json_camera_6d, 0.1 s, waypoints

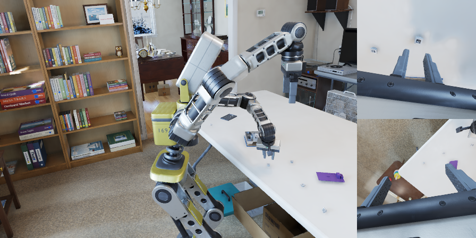R 385 -86 958, 8 92 37, 18 -38 91, 110. L 481 200 1465, 24 71 67, -90 -9 42, 30. Base. Camera 1580, -8 -93 -37
{"right": {"position": [0.385, -0.086, 0.958], "rotation": [-0.979, 0.005, 0.201, 0.184, -0.380, 0.906], "gripper": 0.110}, "left": {"position": [0.481, 0.200, 1.465], "rotation": [-0.356, 0.703, -0.616, -0.903, -0.089, 0.421], "gripper": 0.030}, "base": [0.000, 0.000, 0.000]}

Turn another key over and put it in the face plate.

{"right": {"position": [0.385, -0.086, 0.959], "rotation": [-0.980, 0.005, 0.201, 0.184, -0.379, 0.907], "gripper": 0.110}, "left": {"position": [0.481, 0.195, 1.463], "rotation": [-0.412, 0.451, -0.792, -0.903, -0.089, 0.420], "gripper": 0.030}, "base": [0.000, 0.000, 0.000]}
